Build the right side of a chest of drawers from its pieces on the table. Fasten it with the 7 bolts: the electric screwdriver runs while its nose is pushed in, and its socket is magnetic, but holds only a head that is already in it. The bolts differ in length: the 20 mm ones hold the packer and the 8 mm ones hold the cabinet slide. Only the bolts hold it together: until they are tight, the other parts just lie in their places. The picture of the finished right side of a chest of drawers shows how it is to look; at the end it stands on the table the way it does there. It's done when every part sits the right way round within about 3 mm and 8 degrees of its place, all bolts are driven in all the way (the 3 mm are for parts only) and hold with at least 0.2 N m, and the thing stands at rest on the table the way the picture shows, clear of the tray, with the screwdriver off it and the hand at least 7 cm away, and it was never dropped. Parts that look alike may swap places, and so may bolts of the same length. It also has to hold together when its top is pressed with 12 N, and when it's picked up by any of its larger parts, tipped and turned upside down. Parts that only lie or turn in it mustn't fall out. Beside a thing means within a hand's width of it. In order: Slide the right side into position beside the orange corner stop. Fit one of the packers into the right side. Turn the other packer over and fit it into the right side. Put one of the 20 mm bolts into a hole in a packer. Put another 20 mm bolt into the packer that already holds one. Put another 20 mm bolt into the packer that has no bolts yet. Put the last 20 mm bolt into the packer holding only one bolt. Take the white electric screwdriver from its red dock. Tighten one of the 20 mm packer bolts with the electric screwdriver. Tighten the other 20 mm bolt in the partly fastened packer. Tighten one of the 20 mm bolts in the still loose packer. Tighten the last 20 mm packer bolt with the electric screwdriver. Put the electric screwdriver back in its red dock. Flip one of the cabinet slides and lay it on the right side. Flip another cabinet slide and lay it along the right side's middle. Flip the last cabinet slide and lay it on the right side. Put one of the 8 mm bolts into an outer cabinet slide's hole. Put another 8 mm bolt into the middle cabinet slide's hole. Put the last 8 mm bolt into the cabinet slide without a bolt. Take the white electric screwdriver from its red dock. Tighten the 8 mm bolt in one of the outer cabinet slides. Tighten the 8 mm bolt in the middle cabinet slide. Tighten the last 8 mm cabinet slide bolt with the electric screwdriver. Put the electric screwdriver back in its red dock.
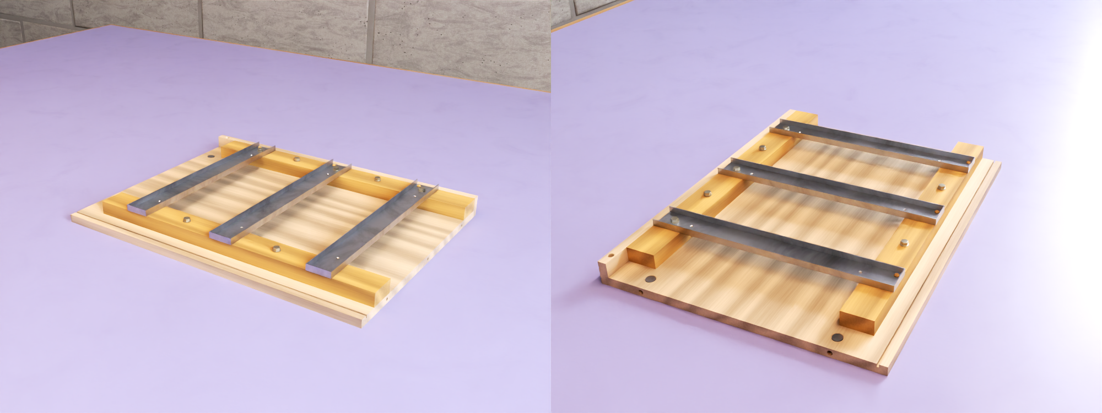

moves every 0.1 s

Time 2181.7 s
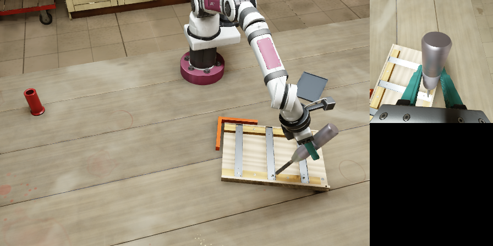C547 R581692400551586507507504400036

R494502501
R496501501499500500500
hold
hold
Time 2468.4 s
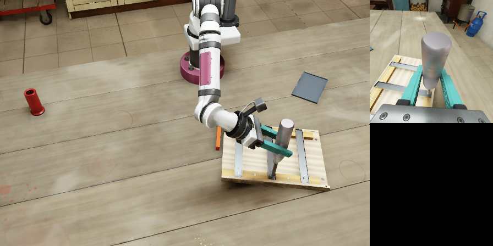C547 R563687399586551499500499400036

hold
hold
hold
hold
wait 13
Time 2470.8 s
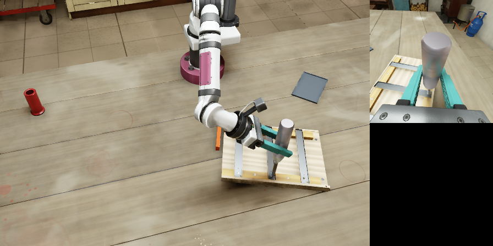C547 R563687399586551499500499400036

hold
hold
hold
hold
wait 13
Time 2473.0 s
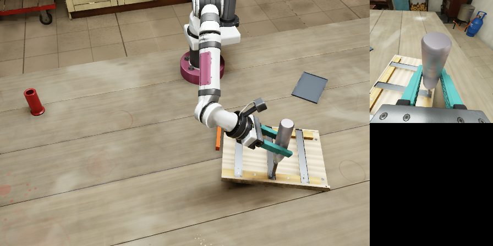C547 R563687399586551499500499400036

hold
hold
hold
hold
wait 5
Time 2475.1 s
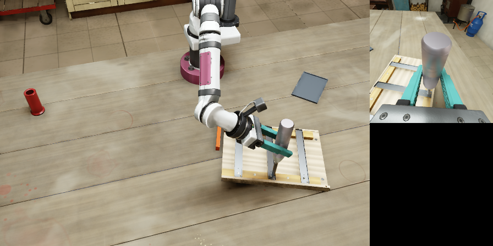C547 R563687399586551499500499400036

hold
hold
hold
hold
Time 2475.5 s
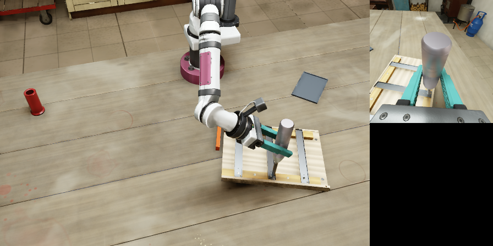C547 R563687399586551499500499400036

hold
hold
hold
hold
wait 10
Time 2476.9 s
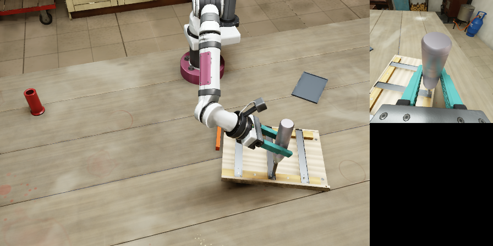C547 R563687399586551499500499400036

hold
hold
hold
hold
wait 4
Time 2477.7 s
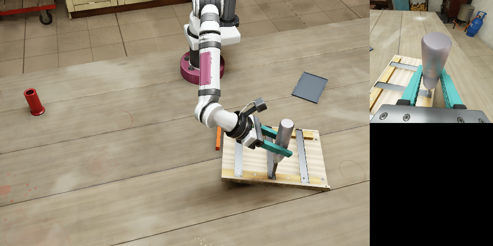C547 R563687399586551499500499400036

hold
hold
hold
hold
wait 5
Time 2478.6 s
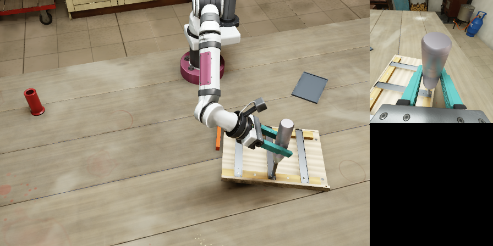C547 R563687399586551499500499400036

hold
hold
hold
hold
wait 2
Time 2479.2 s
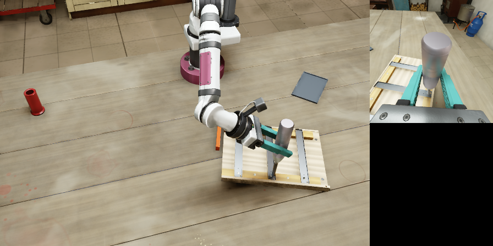C547 R563687399586551499500499400036

hold
hold
hold
hold
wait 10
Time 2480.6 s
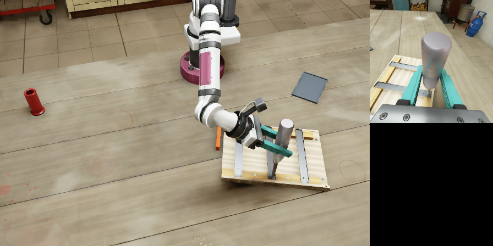C547 R563687399586551499500499400036

hold
hold
hold
hold
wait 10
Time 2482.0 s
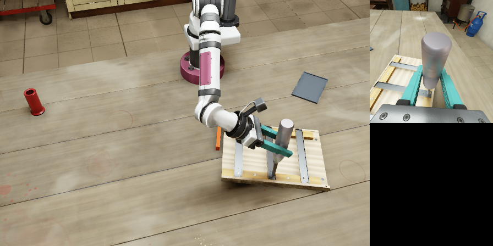C547 R563687399586551499500499400036

hold
hold
hold
hold
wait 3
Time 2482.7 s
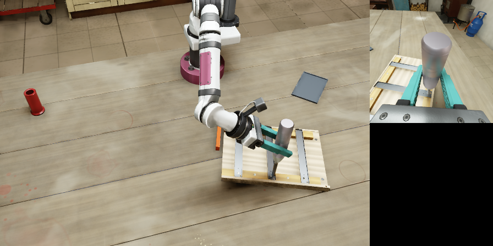C547 R563687399586551499500499400036

hold
hold
hold
hold
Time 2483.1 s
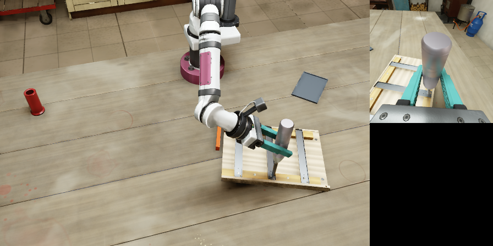C547 R563687399586551499500499400036

hold
hold
hold
hold
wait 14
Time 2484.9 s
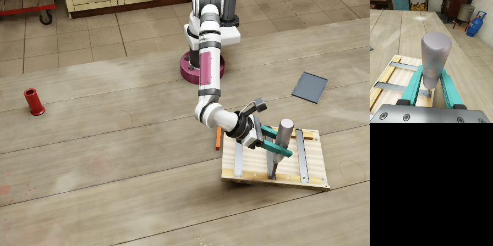C547 R563687399586551499500499400036

hold
hold
hold
hold
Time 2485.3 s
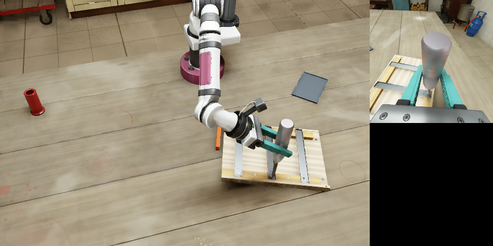C547 R563687399586551499500499400036

hold
hold
hold
hold
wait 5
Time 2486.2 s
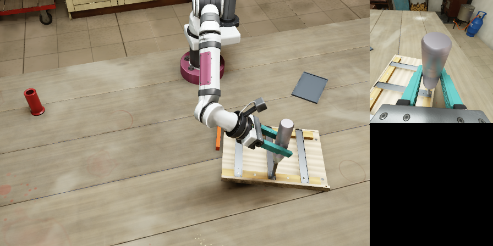C547 R563687399586551499500499400036

hold
hold
hold
hold
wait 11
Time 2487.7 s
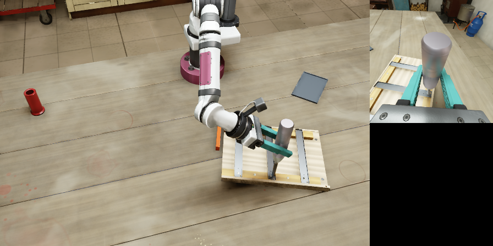C547 R563687399586551499500499400036

hold
hold
hold
hold
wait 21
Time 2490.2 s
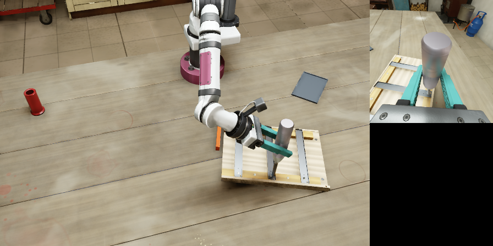C547 R563687399586551499500499400036

hold
hold
hold
hold
hold
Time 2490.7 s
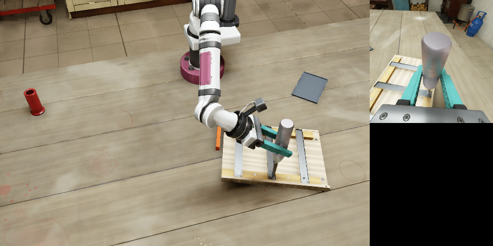C547 R563687399586551499500499400036

hold
hold
hold
hold
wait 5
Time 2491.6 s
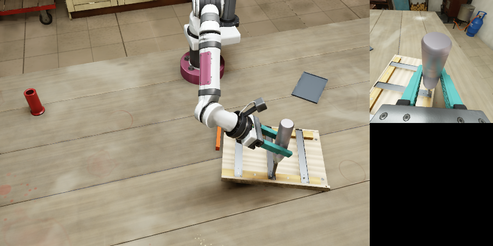C547 R563687399586551499500499400036

hold
hold
hold
hold
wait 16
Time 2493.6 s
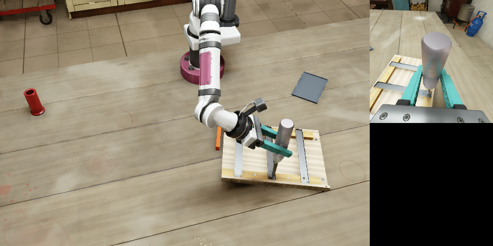C547 R563687399586551499500499400036

hold
hold
hold
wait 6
R499500500
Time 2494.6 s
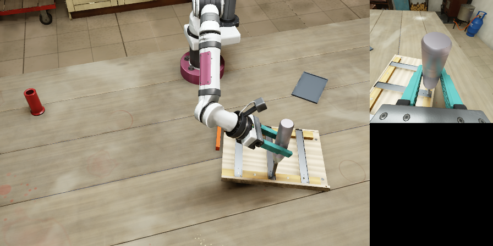C547 R563687399586551499500499400036

R500499500500500500500
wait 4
R500500500
hold
hold
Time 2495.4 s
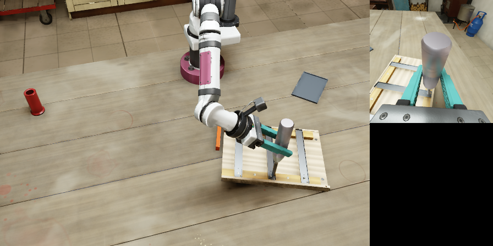C547 R563686399586551499500499400036

hold
hold
hold
hold
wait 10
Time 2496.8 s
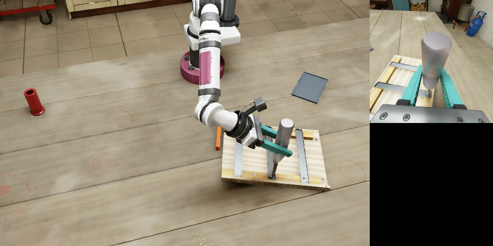C547 R563686399586551499500499400036

hold
hold
hold
hold
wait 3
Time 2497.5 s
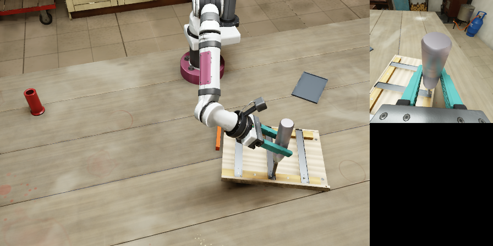C547 R563686399586551499500499400036

hold
hold
hold
hold
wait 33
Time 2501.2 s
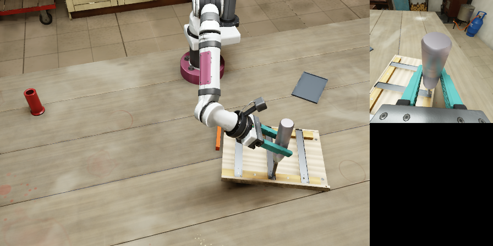C547 R563686399586551499500499400036

hold
hold
hold
hold
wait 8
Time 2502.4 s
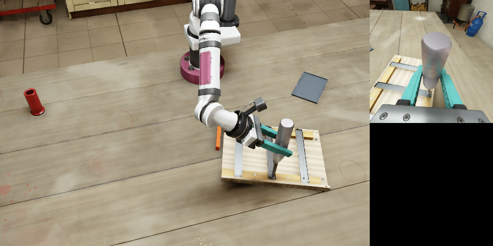C547 R563686399586551499500499400036

hold
hold
hold
hold
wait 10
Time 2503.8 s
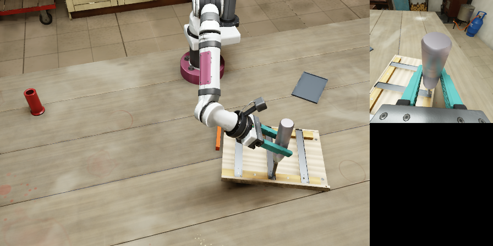C547 R563686399586551499500499400036

hold
hold
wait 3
R500499500
R500497500
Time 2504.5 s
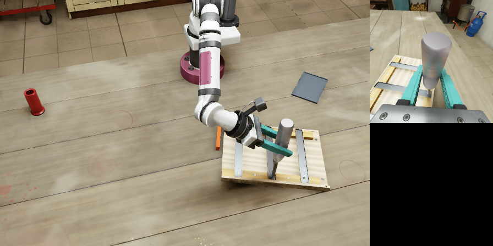C547 R563686399586551499500499400036

R500494500
R500491500
R499489501499500499500
R498488503498499499500
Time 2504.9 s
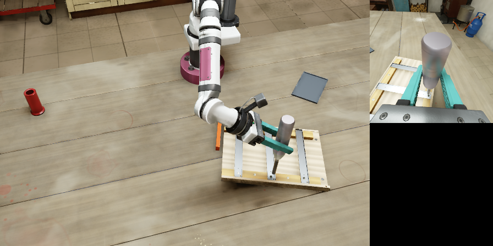C547 R563683399586551499500498400036

R495490508494499497500
R493493513490498494500
R489498519485496490500
R487503525481495489500
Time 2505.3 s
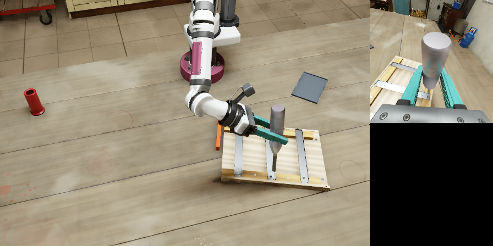C547 R560681405591541494502480402036

R487508526481495489500
R489511523484495490500
R492510516490496493500
R495507509494498496500
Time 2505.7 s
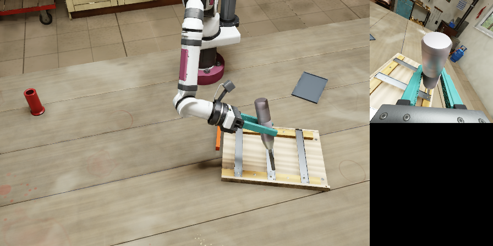C547 R555685414596528491503461408036

R497504504497499498500
hold
hold
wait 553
R500499500
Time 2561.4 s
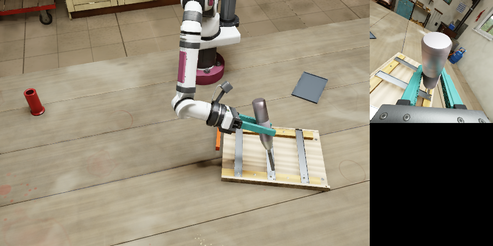C547 R555686414596527491503459409036

R501497501
R502494503502500501500
R504492509505501503500
R507491517509503505500
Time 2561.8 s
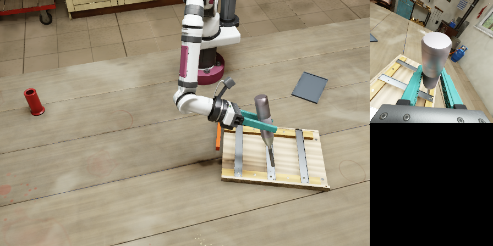C547 R556683417595530491503464407036

R511493528513504507500
R513495537517505509500
R512498542518506510500
R510501542518507510500
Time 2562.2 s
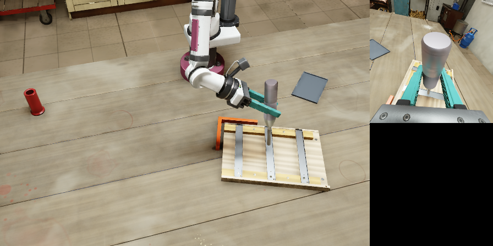C547 R561682432589544491497486401036

R507504538515506509500
R504505530511504507500
R502504519507502504500
R501503510504501502500
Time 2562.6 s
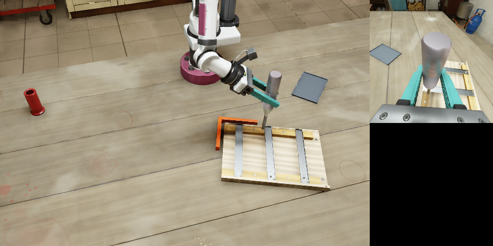C547 R563684442584553493492499400036

R500502504
hold
hold
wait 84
R500501500
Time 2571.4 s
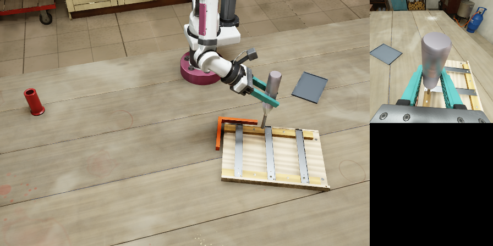C547 R563685443584554493492500400036

R500503500
R500504500
R499505500
R499505501
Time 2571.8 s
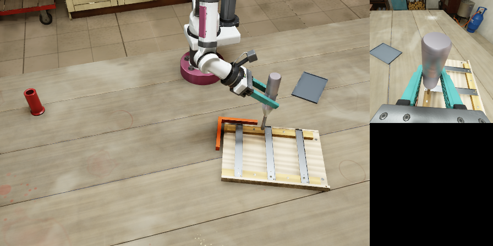C547 R563687443584553493492500400036

R500503500
R501501500
R501500500
R501500500
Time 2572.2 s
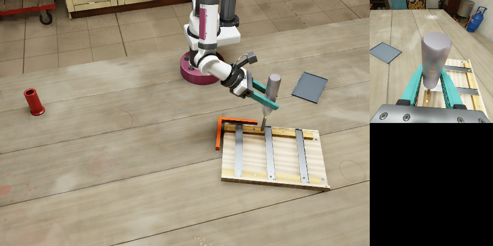C547 R563688443584554493492500400036

R501499500
R502499500
hold
R501499500
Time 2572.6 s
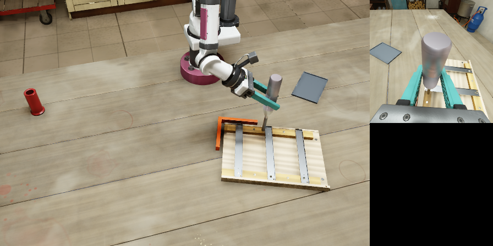C547 R564688443584554493492500400036

R501499499
hold
hold
R500499500
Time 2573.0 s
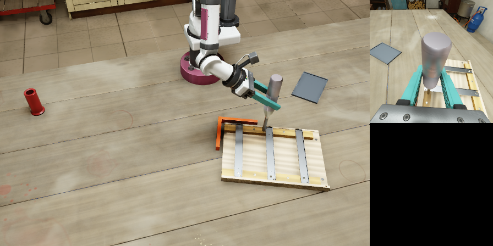C547 R564688443584554493492500400036

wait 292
R499499500
R498497500
R498495501
R498492499
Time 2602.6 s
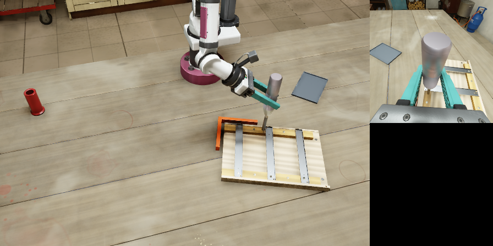C547 R563687443584554493492500400036

R498490496501501500500
R499489488502502499500
R499490478503503498500
R498493466504504497500
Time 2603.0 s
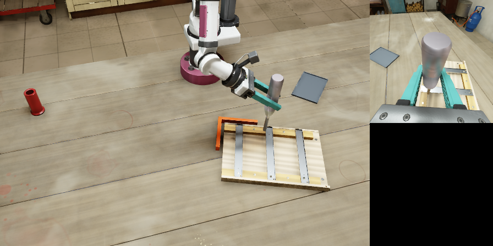C547 R563683436585553493489504401036

R497496456506506496500
R496498450508508495500
R496499446509509495500
R495500444509510496500
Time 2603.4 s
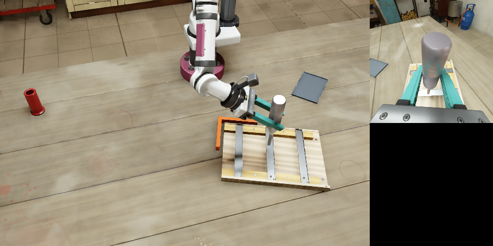C547 R562682415587548491480518404036

R494500442510510496500
R492502442511510495500
R490505444512511495500
R489507449512511496500
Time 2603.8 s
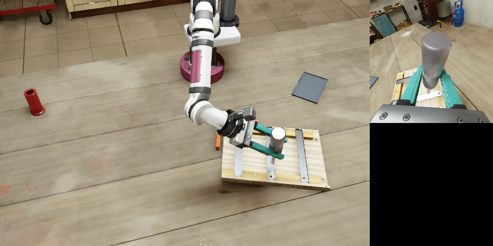C547 R558684393588545488470536411036

R490507457511510497500
R493507468509508497500
R495506480505505498500
R497504489502503499500
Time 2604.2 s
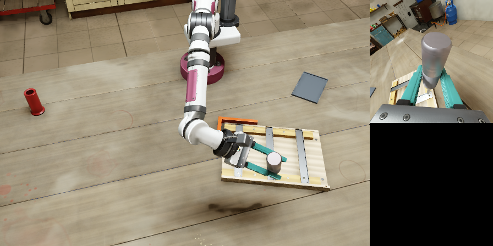C547 R555687381589544486464546419036

hold
hold
R500499500
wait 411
R499500501
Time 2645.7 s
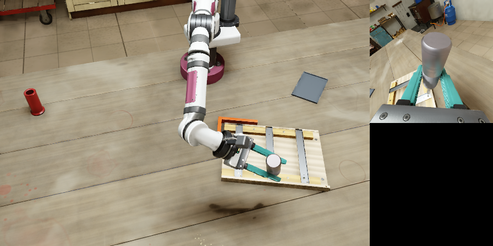C547 R555688380589544485464546419036

R498502501
R497504502
R497504503501500500500
R498504503
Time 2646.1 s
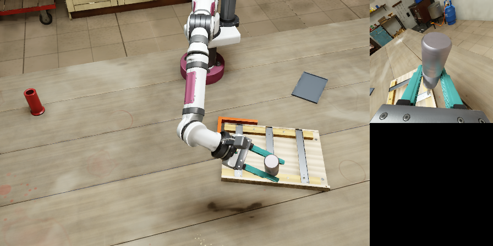C547 R555689381589544485464547419036

hold
R499501501
hold
hold
